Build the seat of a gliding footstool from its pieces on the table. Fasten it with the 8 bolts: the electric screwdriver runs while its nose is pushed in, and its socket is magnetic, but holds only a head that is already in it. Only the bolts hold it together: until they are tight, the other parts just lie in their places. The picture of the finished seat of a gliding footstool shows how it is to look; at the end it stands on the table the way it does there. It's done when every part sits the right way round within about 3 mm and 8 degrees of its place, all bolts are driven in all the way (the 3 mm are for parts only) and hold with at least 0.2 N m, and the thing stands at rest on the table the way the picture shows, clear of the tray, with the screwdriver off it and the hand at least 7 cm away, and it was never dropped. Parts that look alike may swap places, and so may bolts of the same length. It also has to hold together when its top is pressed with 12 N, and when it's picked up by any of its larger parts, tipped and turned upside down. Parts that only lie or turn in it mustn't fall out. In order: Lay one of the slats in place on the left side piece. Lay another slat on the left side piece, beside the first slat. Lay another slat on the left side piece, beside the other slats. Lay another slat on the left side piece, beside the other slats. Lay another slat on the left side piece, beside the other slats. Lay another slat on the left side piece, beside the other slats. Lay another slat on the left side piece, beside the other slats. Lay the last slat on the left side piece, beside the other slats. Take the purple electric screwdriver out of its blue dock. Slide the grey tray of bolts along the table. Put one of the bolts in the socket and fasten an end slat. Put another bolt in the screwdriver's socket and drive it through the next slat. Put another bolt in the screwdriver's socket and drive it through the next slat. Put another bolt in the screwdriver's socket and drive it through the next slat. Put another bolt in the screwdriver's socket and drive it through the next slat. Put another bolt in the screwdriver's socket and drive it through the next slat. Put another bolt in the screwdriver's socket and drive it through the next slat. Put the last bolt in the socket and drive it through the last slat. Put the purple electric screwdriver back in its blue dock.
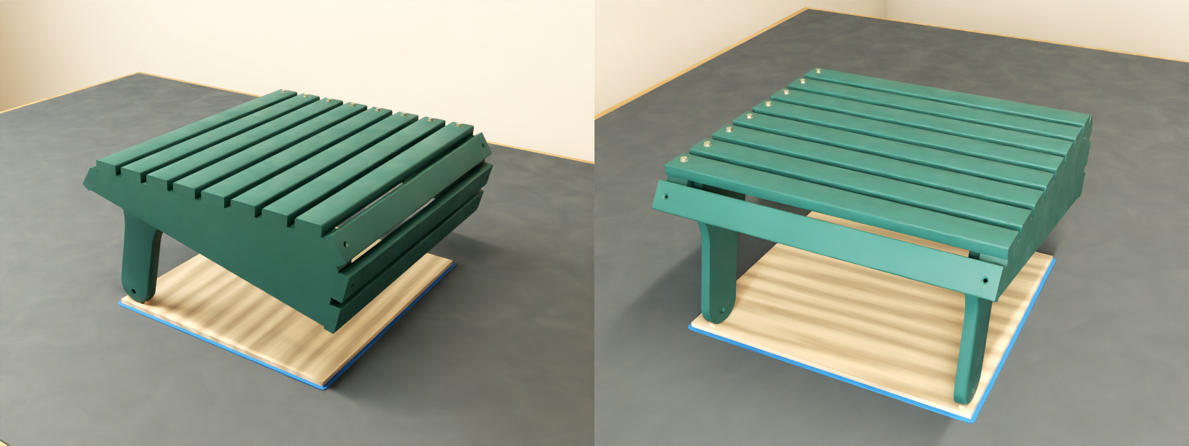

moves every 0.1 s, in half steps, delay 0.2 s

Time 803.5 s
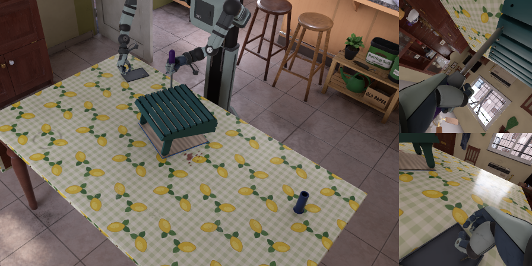C543 R422849749544587480444510418003t514528590i515551592m505536562r492534555e430747815 L486781661465509407593493464000t529447587i516470559m505471558r492473554e561714710

hold
hold
L504498503
hold
L504500503
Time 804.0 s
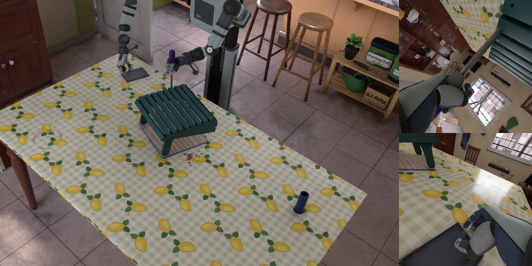C543 R422849749544587480444510418003t514528590i515551592m505536562r492534555e430747815 L486781661465509407593492464000t530447587i517470559m505471558r492473554e561714710

L502506504
L502512504
L501514502i501492488
Lr499491490
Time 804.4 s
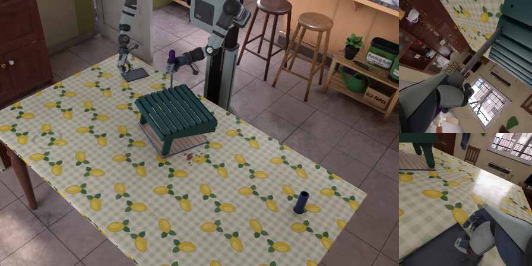C543 R422849749544587480444510418003t514528590i515551592m505536562r492534555e430747815 L486781661465509407593493464000t530447587i517470559m505471558r492473554e561715710

hold
L504508503
Li501492489
L504508503
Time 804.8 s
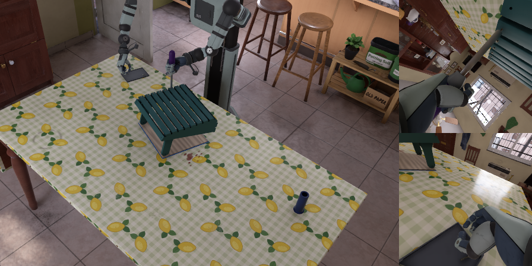C543 R422849749544587480444510418003t514528590i515551592m505536562r492534555e430747814 L486782661465509407593493464000t530447587i516470558m504471558r492473554e560715710

hold
Lm501491492
hold
hold
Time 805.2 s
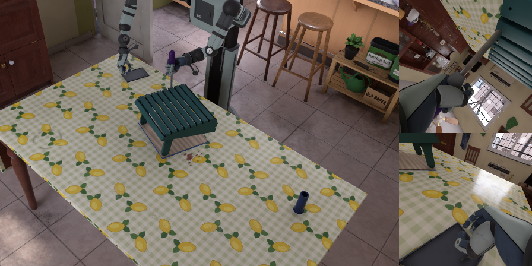C543 R422849749544587480444510418003t514528590i515551592m505536562r492534555e430747814 L486782661465509407593493464000t529447587i516470558m504471558r492473554e560715710

Le461502516
Le461502516
Le466502514
R505498502501500502500 Lm500491492
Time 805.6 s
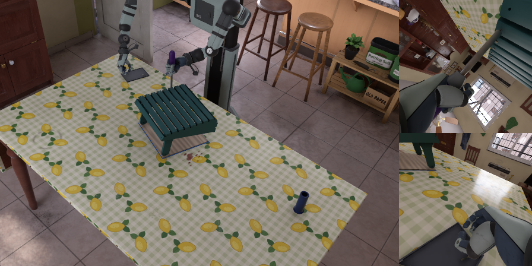C543 R422849749544587480444510418003t514528590i515551592m505536562r492534555e430747814 L486782661465509407593493464000t529447587i516470559m505471558r492473554e559715710

R514498506503500505500
R525496509506500511500 Lr500492489
R536492512507500517500 L504508503
R546488518510498522500e513462486
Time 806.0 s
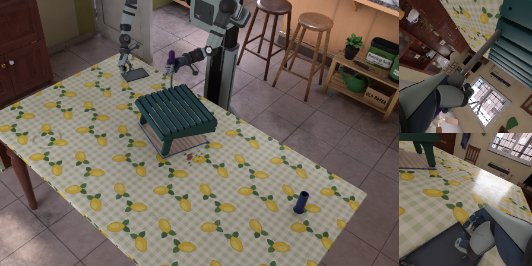C543 R424849750542589481443510418003t514528590i515551592m505536562r492534555e431746814 L486782661465509407593493464000t530447587i516470558m505471558r492473554e556714712

R557486522512498527500
R562484523514500531500
R561488524514500531500
R553492522513498529500 L504508503
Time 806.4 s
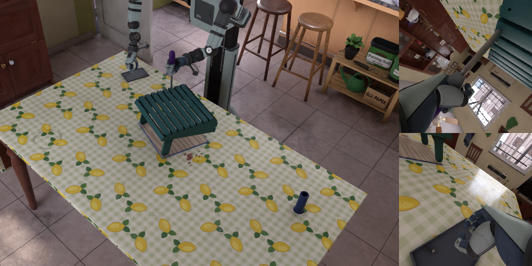C543 R433847754527596488443506418003t514528590i515551592m505536562r492534555e434738811 L486783661465509407593493464000t530447587i516470558m505471558r492473553e556714712

R542500514512498527500 Lm499491493
R530508509510500522500
R519520506509500516500
R511528503506500511500 L502508504
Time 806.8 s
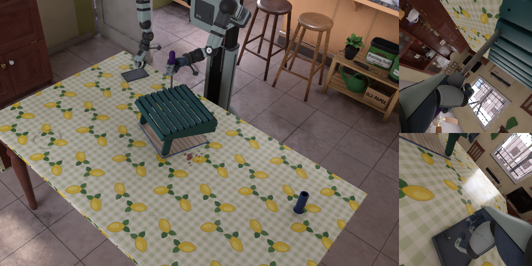C543 R443846758506600497442501418003t514528590i515551592m505536562r492534555e441731801 L486783661465509407593493464000t530447587i516470558m504471558r492473553e556715712

R505530502
R504524503 Li502492490
hold
Lm501491492
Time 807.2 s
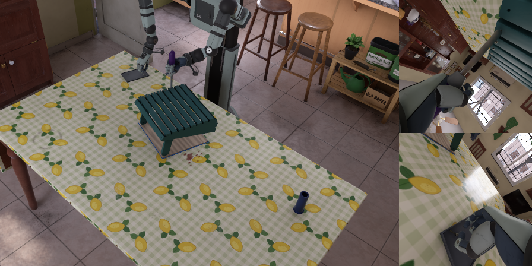C543 R444852759500600500442500418003t514528590i515551592m505536562r492534555e444736794 L486783661465509407593493464000t530447587i516470558m504471558r492473553e556715712

Lr500491490
R500500500
hold
L502508504i501492489
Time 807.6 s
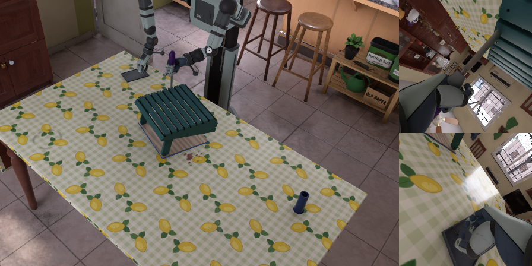C543 R445853759500600500442500418003t514528590i515551592m505536562r492534555e444737794 L486783661465509407593493464000t530447587i517470559m505471558r493473554e556715712

hold
hold
Lr499492489
hold
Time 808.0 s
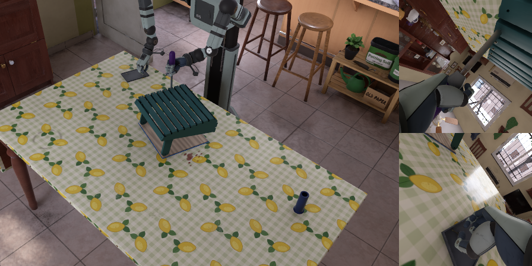C543 R444853759500600500442500418003t514528590i515551592m505536562r492534555e444737794 L486783661465509407593493464000t530447587i517470559m505471558r493473554e556715712

L502508504
hold
hold
Lm499491492
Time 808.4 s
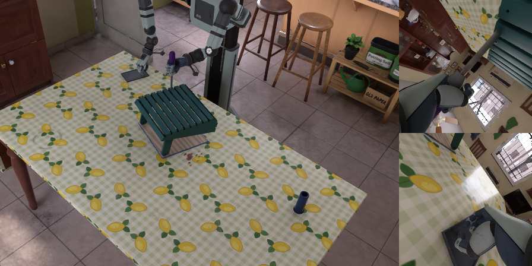C543 R444853759500600500442500419003t514528590i515551592m505536562r492534555e444737794 L486783661465509407593493464000t530447587i517470559m505471558r492473554e556715712

hold
hold
L502508504
hold
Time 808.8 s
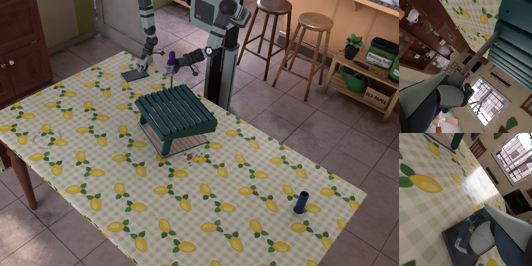C543 R444853759500600500442500419003t514528590i515551592m505536562r492534555e444737794 L486783661465509407593493464000t530447587i517470559m504471558r492473554e556715712

hold
hold
L502508504m501491491
hold
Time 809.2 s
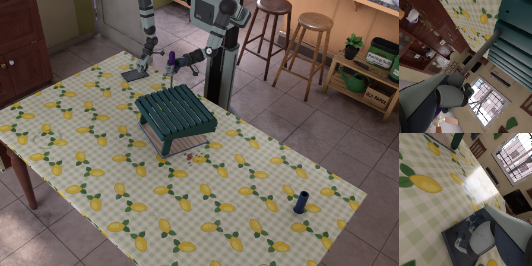C543 R444853759500600500442500419003t514528590i515551592m505536562r492534555e444737794 L486783661465509407593493464000t530447587i517470559m504471558r492473554e556715712

hold
hold
hold
L502508504
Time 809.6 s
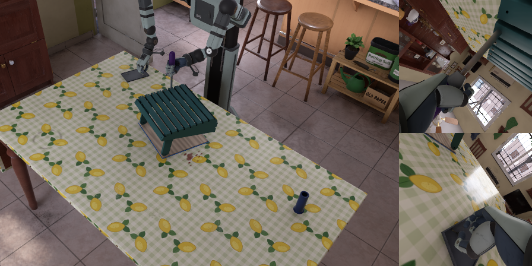C543 R444853759500600500442500418003t514528590i515551592m505536562r492534555e444737794 L486784661465509407593493464000t530447587i517470559m505471558r492473554e555715712

hold
hold
hold
hold
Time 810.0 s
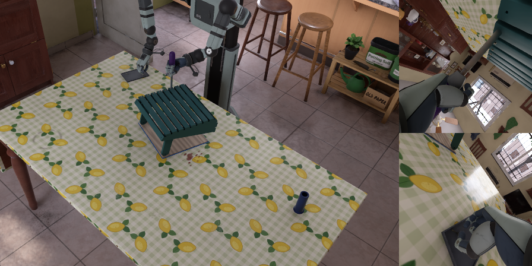C543 R444853759500600500442500418003t514528590i515551592m505536562r492534555e444737794 L486784661465509407593493464000t530447587i517470559m505471558r492473554e555715712

L502508504500502500500
hold
L502508504m500491493
hold
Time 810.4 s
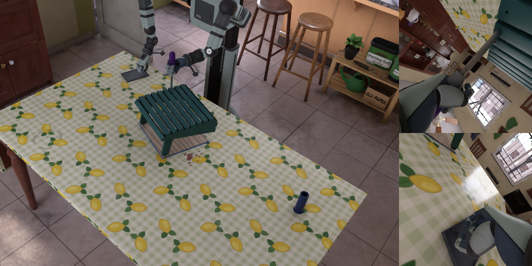C543 R444853759500600500442500418003t514528590i515551592m505536562r492534555e444737794 L486784661464509407593493464000t530447587i517470558m505471557r492474553e555715712

hold
hold
hold
Lm499490493
Lr499491491
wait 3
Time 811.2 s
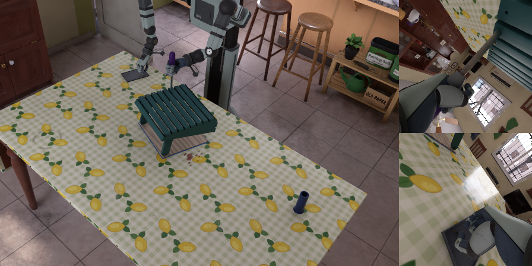C543 R444853759500600500442500419003t514528590i515551592m505536562r492534555e444737794 L486784661464509407593493464000t530447587i517470558m504471558r492473553e556716712

Lr500491490
hold
Lm501491492
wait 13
Lm499491493
R501502502t500501500i500499500
R498508501
R498514501
R498516501 Li501491490r499491490
R499514503
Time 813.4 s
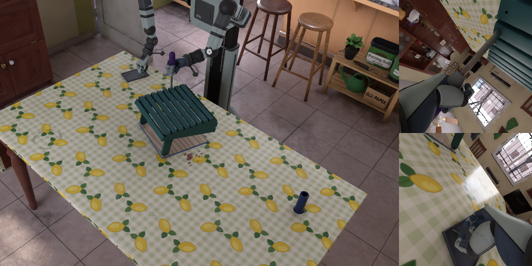C543 R444854759500600500442500419002t514528591i515550592m505536562r492534555e444738794 L486784661464509407593493464000t530447587i517470558m504471558r492473554e556716711

R497512504
R499510503 Lm501491492
R500506500
R500504500
